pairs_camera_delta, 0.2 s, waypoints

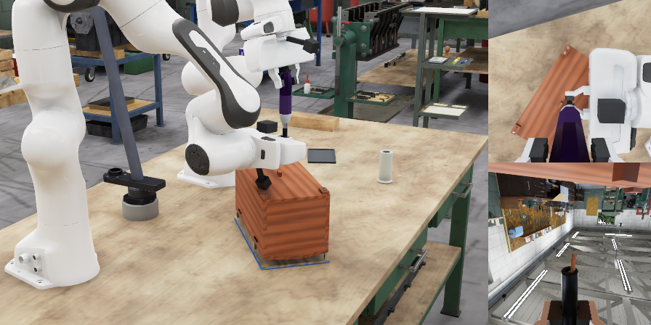R 94 -53 1671, 69 -17 71, -73 -21 65, 11. L 98 -188 1627, 21 97 12, -69 23 -68, 36. Camera 757, -1 -95 -32

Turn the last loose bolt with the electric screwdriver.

R: position x=+0 y=-1 z=+0 rotation rx=+0.1 ry=+0.0 rz=-0.1 grip=-11 | L: position x=-1 y=+0 z=+0 rotation rx=+0.7 ry=-0.2 rz=+0.7 grip=+7
